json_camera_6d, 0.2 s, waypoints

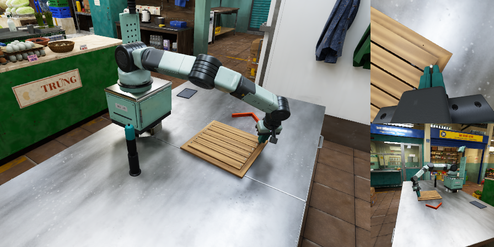R 360 75 1031, -2 59 81, 100 -3 5, 6. Camera 649, 2 -85 -53
{"arm": {"position": [0.360, 0.075, 1.031], "rotation": [-0.057, -0.807, 0.588, 0.998, -0.034, 0.050], "gripper": 0.006}}

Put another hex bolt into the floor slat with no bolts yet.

{"arm": {"position": [0.360, 0.078, 1.032], "rotation": [-0.057, -0.807, 0.588, 0.998, -0.035, 0.049], "gripper": 0.000}}
